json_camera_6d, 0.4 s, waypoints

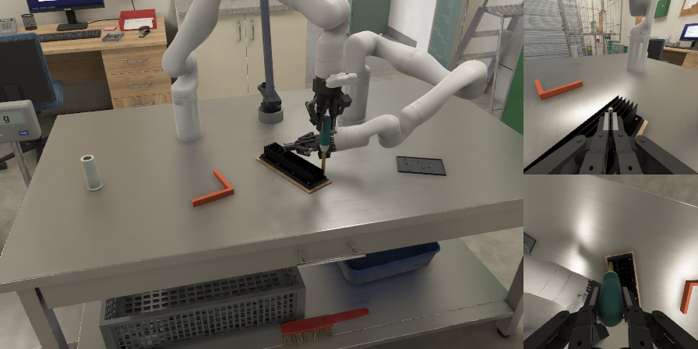R 186 -149 1282, 3 84 55, -89 27 -36, 31. L 98 -91 1449, -93 13 34, 22 -53 81, 2. Camera 778, -2 -84 -54
{"right": {"position": [0.186, -0.149, 1.282], "rotation": [0.448, 0.479, -0.755, -0.894, 0.266, -0.361], "gripper": 0.031}, "left": {"position": [0.098, -0.091, 1.449], "rotation": [-0.284, -0.836, -0.470, 0.223, -0.535, 0.815], "gripper": 0.002}}

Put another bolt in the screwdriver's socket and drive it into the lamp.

{"right": {"position": [0.186, -0.175, 1.265], "rotation": [0.447, 0.480, -0.754, -0.894, 0.266, -0.361], "gripper": 0.000}, "left": {"position": [0.098, -0.089, 1.451], "rotation": [-0.285, -0.835, -0.470, 0.223, -0.535, 0.815], "gripper": 0.001}}
